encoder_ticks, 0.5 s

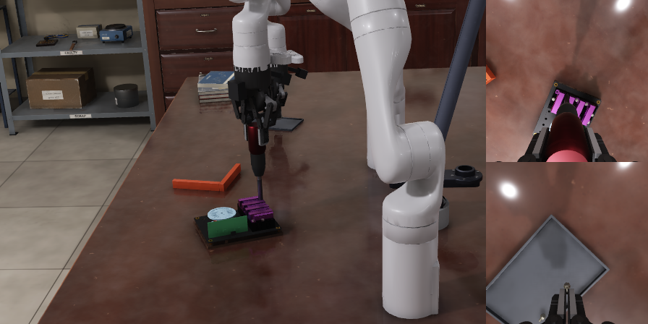R joints -14 45 48 112 -47 46 -65, 349 -632 811, 0 0 -100, -41 91 0, 1. L joints 69 26 27 95 -13 62 -83, 347 -20 964, 0 0 -100, -71 71 0, 37. Camera 175 1571 1524, 12 -92 -36, -99 -10 -7
1883,2555,2599,3323,1514,2568,1304,1,2835,2347,2354,3129,1903,2752,1099,37

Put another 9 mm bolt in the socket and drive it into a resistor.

1958,2516,2542,3343,1629,2570,1453,0,2833,2353,2351,3142,1898,2733,1103,0
